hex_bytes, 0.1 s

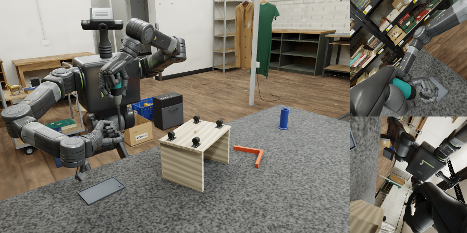R -201 399 887, 86 15 49, -48 -8 87, 0, tips 18 39 106, 20 52 108, 6 44 66, -10 41 59, -22 41 53. L -212 241 875, 1 100 -2, 87 0 49, 28, tips 15 -20 124, 23 -63 125, 6 -63 125, -11 -43 56, -22 -42 51. Base. Camera 600, -2 35 94, 100 4 0

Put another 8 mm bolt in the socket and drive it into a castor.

800800800800800800FFF8008008008008008008008008008008008008008008007FC805821800800800DE6800800800800800800800800800800800800800800800800800800
